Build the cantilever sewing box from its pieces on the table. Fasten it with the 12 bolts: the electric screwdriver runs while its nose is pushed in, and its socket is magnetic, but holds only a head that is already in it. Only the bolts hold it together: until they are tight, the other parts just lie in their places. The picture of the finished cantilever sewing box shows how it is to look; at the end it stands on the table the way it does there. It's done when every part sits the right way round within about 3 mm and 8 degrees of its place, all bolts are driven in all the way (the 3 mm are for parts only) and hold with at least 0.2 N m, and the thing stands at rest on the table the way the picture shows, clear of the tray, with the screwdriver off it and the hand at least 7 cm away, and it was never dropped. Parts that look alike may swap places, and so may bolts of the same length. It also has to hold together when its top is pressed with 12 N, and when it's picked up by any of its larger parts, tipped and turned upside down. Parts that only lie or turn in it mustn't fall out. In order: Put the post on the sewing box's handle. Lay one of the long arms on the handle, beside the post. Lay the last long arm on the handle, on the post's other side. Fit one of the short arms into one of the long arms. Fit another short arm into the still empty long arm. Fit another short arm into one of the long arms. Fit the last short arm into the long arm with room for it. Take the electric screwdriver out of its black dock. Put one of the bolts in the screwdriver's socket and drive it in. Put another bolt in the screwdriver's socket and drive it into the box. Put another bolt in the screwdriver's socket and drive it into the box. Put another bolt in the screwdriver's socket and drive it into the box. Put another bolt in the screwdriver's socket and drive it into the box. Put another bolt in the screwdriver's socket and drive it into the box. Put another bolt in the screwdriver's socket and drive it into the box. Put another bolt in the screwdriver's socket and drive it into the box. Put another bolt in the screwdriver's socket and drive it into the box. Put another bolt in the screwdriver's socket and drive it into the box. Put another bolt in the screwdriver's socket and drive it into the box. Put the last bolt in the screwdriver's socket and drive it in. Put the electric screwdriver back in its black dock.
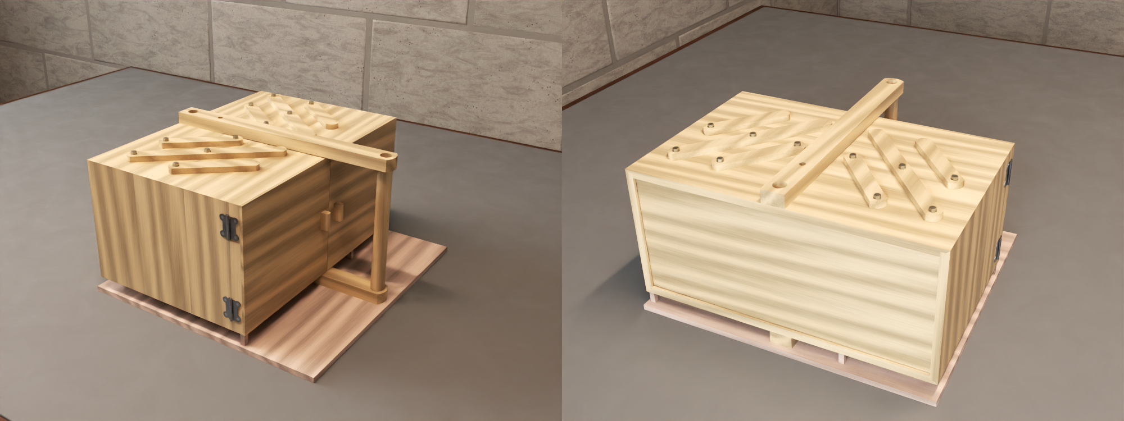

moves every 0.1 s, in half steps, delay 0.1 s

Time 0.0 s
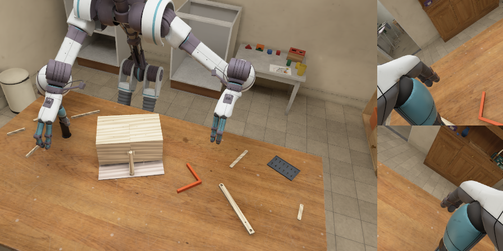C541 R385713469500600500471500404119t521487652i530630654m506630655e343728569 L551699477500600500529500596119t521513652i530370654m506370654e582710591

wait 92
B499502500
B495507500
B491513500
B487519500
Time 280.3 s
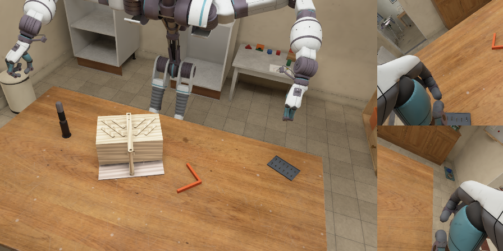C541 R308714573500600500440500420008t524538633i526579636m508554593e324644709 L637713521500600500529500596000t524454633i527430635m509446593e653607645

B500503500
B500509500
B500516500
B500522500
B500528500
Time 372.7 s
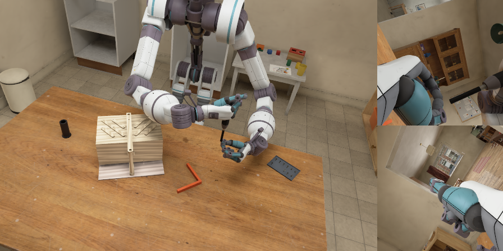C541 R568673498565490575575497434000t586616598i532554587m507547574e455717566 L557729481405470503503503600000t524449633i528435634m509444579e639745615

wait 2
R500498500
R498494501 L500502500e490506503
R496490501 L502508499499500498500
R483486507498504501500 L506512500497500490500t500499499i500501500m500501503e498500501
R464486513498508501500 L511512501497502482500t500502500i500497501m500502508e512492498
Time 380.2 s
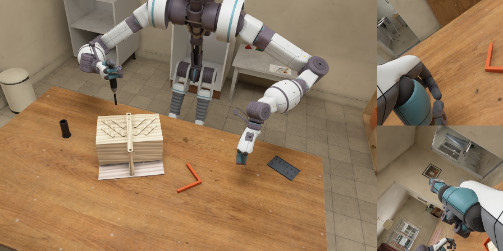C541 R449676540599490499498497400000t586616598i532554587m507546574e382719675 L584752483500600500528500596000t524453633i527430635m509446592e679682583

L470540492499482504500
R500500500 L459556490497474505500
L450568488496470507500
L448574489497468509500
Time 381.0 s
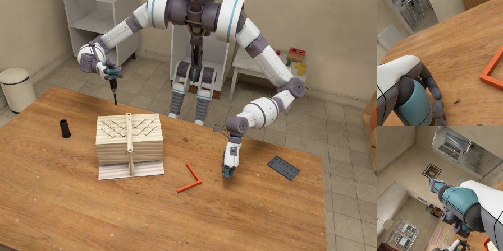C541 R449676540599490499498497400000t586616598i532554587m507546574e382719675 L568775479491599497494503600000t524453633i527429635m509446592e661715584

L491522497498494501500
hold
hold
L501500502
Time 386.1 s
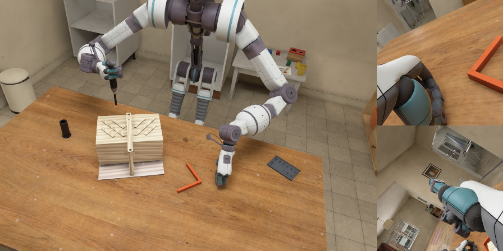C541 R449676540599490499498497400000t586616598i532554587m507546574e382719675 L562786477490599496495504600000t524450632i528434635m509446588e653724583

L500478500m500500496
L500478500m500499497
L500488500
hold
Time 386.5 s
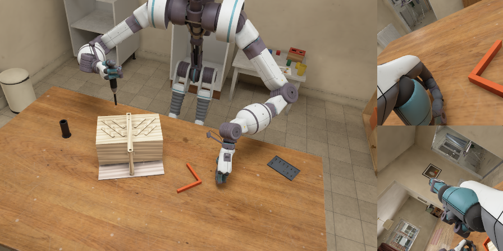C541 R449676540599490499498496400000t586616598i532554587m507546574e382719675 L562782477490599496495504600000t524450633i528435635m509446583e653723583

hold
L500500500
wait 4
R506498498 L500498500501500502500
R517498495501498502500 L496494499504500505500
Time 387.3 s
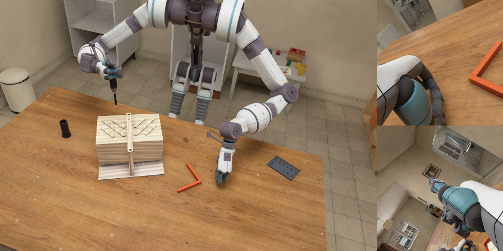C541 R449676540599490499498497400000t586616598i532554587m507546574e382719675 L562782477490599496495504600000t524450633i528435635m509445583e653723583

R534498488501494502500 L491488499506500513500
R552498478501488502500i500501495 L485482498510500518500e508488493
R570496470501484502500 L481478500512500526500
R589496462501482502500e508514410 L476470497516500531500
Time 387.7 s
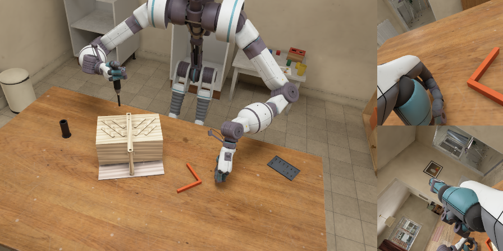C541 R456675538599490503503497400000t586616598i532554587m507546574e382720669 L560779477483598500495499600000t524450633i528435635m509445583e654721582

R601494461501480502500e513516400 L475468499517500535500
R607494459499480502500e522516393 L475464499516502537500
R605494460499480502500 L479464500514502540500
R602494458499480502500e534512391 L483462499512502540500
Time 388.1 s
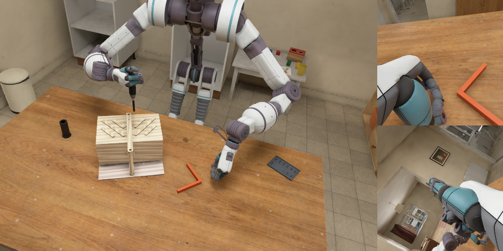C541 R475675531598489518517497402000t586616598i532554587m507546574e386724649 L554773477461592510497487599000t524450633i528435635m509445583e656719581

R600492459501480502500 L483464499510502541500
R598492459501480502500 L485462500508502541500
R598492459499480504500e547504395 L488462502508502541500
R601492461499480504500e552500396 L492462502506502540500
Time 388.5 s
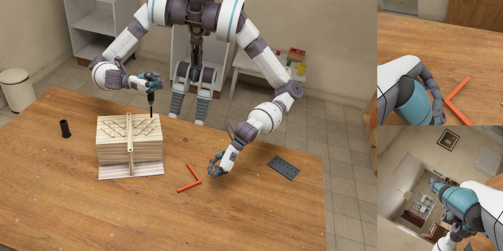C541 R496673523594489533532497405000t586616598i532554587m507546574e395728627 L549765477438576518503480598000t524450633i528435635m509445583e658717583

R605492461499480502500e559496398 L494462502504502541500
R607494461499480502500 L498464501502502541500
R607496459499480502500 L502464499502500541500
R605496460501480502500e576490406 L504466501500498542500
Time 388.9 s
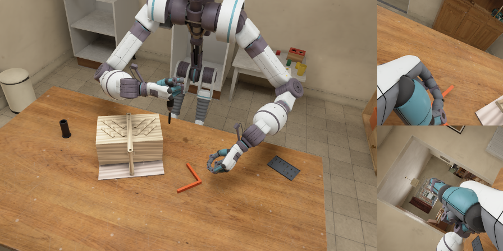C541 R517672516588489547547497412000t586616598i532554587m507546574e408728605 L547756478420556521511478597000t524450633i528435635m509445583e660718586

R605496460501480502500 L505464503500498542500
R601492463499480502500e578478413 L505466503498498540500t501497499
R601492463499480502500 L507466504496496541500
R601492463499480502500e587470421 L511468507496494541500
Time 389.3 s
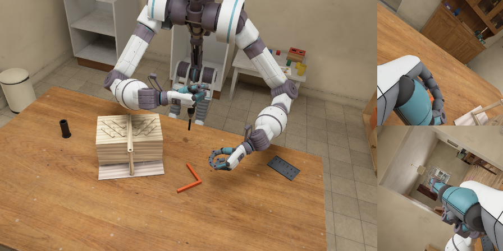C541 R538671508579489560560497420000t586616598i532554586m507546574e425726586 L547747478407531520515482597000t524450633i528435635m509445583e656726594

R601496463499482502500e590468426 L515470508495492539500
R598498466499484502500e586466434 L519472507493492540500
R585502472499486502500 L521474508491492538500
R563506481498488501500 L522478510491490538500
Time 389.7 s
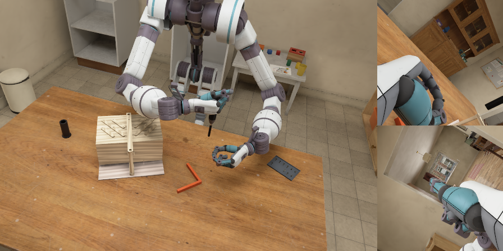C541 R558671500570489571571497429000t586616598i532554586m507546574e444720571 L550740479401506515514490599000t524450633i528435635m509445583e645739605

R538506486498492501500 L520476511493488538500
R519508492 L521478513492488536500
R505504496e503492495 L518476511492490530500
L514478510494492523500
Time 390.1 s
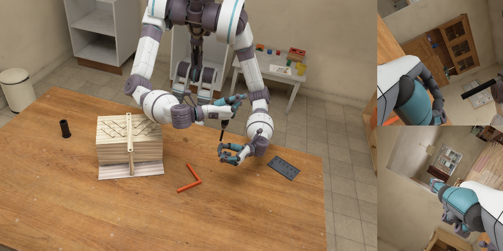C541 R568672497565489575576497435000t586616598i532554586m507546574e455716565 L555734480402481507507499600000t524450633i528435635m509445583e629751615

L509480508496494516500
L506486505499496509500
L503490503
R502498501496500501500
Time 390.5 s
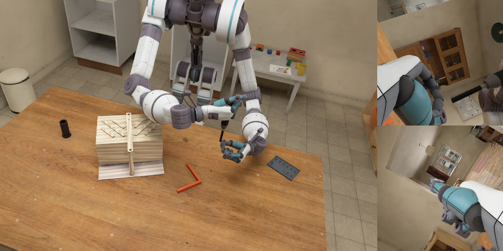C541 R568673497565489575575497434000t586616598i532554586m507546574e455716566 L557729482405470503502502600000t524450633i528435635m509445583e621754619

L500500500
hold
hold
hold
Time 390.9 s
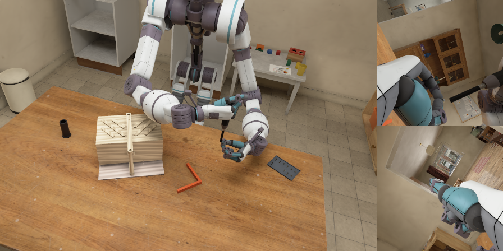C541 R568673497565490575575497434000t586616598i532554586m507546574e455716565 L557729482405470503502503600000t524450633i528435635m509445583e621754619

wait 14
R498500501
R499508502496500495500
R499514504495500491500
R503514503m500503495
R502506501
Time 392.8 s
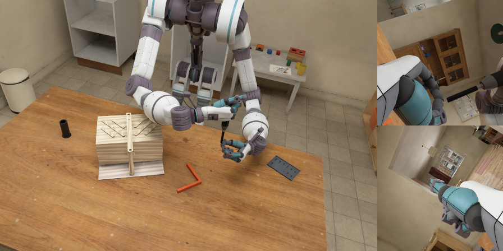C541 R568675498565489575575493434000t586616598i532554586m507546573e456718567 L557729482405470503502502600000t524450633i528435635m509445583e621754619

L500498500
R501500502i501501496
R503500503e491494497
R507500504e486490494
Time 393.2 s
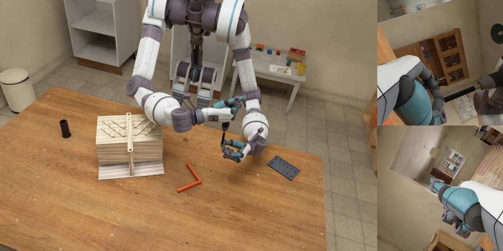C541 R568675498565488575575492434000t586616598i532554586m507546573e457719567 L557729482405470503502503600000t524450633i528435635m509445583e621754619

R507500504e486488494
R506500505e488490495
R503500503500500500500
hold
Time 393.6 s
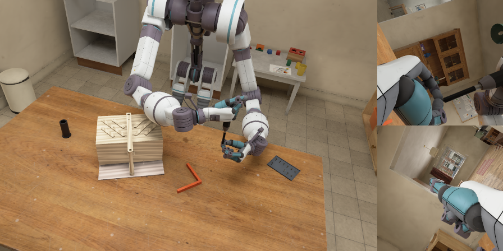C541 R570675498565489575575492434000t586616598i532554586m507546573e454717566 L558729482405470503502503600000t524450633i528435635m509445583e621754619

Rm500503495
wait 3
R500498500
R498498499
R493498498
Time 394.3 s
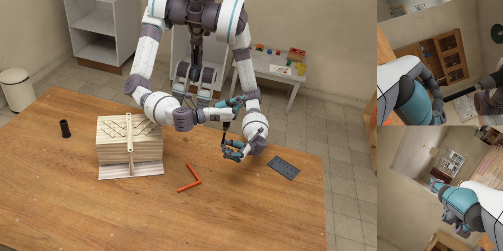C541 R570676498565489575575493434000t586616598i532554586m507546573e454717566 L558729482405470503502503600000t524450633i528435635m509445583e621754619

R494498500
R496494499
R498490501
R500486500
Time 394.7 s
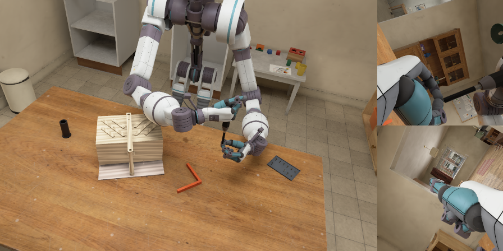C541 R569675498565488575575492434000t586616598i532554586m507546573e454717566 L557729482405470503502503600000t524450633i528435635m509445583e621754619

R502480499e494490494
R502474499
R501482502
R499492502
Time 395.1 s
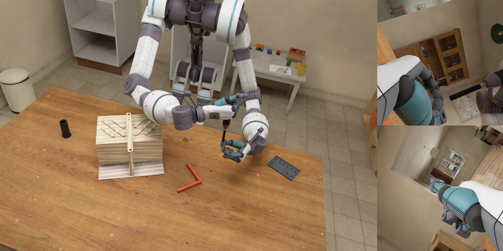C541 R569671498565488575575493434000t586616598i532554586m507546573e453715565 L557729482405470503502503600000t524450633i528435635m509445583e621755619

hold
R500498500
hold
hold
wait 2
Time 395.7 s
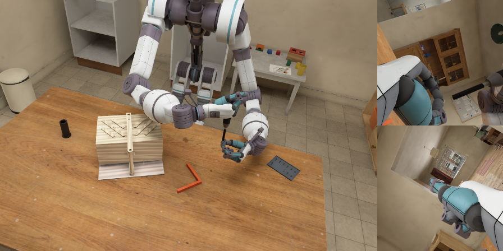C541 R569671498565488575575493434000t586616598i532554586m507546573e453715565 L557729482405470503502503600000t524450633i528435635m509445583e621755619

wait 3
R500500500
R499504498
R498508499
R498510499499500498500
R498506499
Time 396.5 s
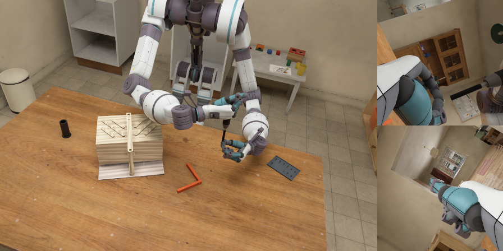C541 R568672498565488575575492434000t586616598i532554586m507546573e454715565 L557729482405470503502503600000t524450633i528435635m509445583e621754619

R500502500
L500500500
hold
hold
hold
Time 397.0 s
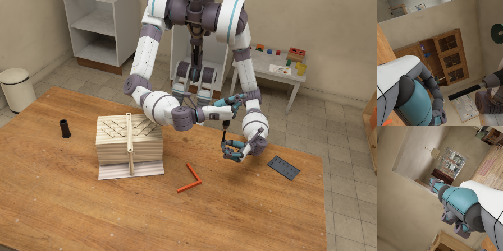C541 R568673498565487575575492434000t586616598i532554586m507546573e454716566 L557729482405470503502503600000t524450633i528435635m509445583e621755619

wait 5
R500502500
R502508501
R505514503
R505512503 L498498501
R502506501
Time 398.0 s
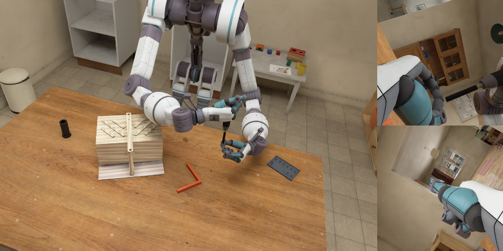C541 R569675498565487575575492434000t586616598i532554586m507546573e455717566 L557729482405470503502503600000t524450633i528435635m509445583e621755619

R500502500
R500502500 L502502499
R503500503
R506498505 L500500500
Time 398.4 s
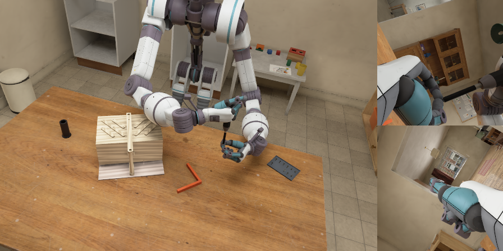C541 R569675498565487575575492434000t586616598i532554586m507546573e455717566 L557729482405470503502502600000t524450633i528435635m509445583e621755619

R506498505
R505498503
hold
hold
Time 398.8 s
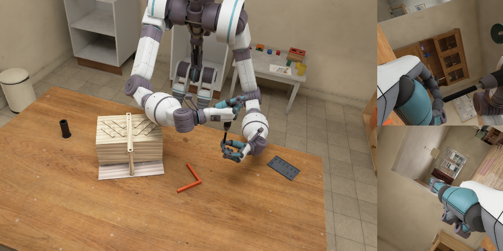C541 R570675499565487575575492434000t586616598i532554586m507546573e455718566 L557729482405470503502503600000t524450633i528435635m509445583e621755619

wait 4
R501500502 L501498502501500498500
Re496496499 L502498501507500489500
R502500501 L503498503512500484500
L503496503513500479500
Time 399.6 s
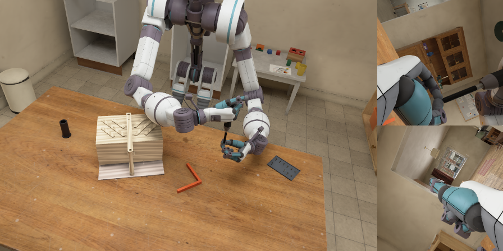C541 R570675499565487575575492434000t586616598i532554586m507546573e455718567 L557729482404474502502499600000t524450633i528435635m509445583e624753619

R502500499498506501500 L503500503513500481500
R506500494498520501500 L502498501510500484500
R512500492498534501500 L501498502507500489500
R514500491498540501500e464528534
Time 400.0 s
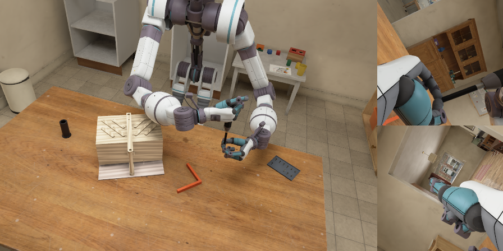C541 R572676497571487569569492428000t586616598i532554586m507546573e454719568 L558729482401485501502491600000t524450633i528435635m509445583e638745619

R516498491498542501500 L501498502501500498500
R515498487500544500500 Li500502499
R511498488500536500500
R505498494500522500500
